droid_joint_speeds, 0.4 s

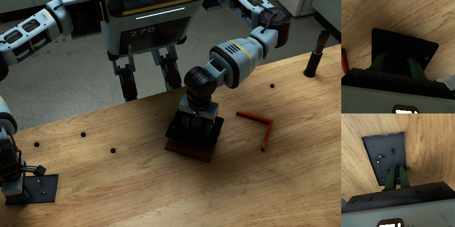R joints 108 71 -89 76 -91 79 -76, 510 -561 29, -1 -1 -100, 99 -16 -1, 11. L joints 124 11 -97 86 -86 84 33, 515 -2 100, 0 0 -100, -66 -75 0, 62. Torso joints 356. Camera 1156 -321 1022, -61 22 -77, 35 94 -1

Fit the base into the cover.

[0.00, 0.00, 0.00, 0.00, 0.00, 0.00, 0.00, 0.90, -0.02, 0.01, -0.02, 0.02, -0.03, -0.03, 0.04, 0.52, 0.000]
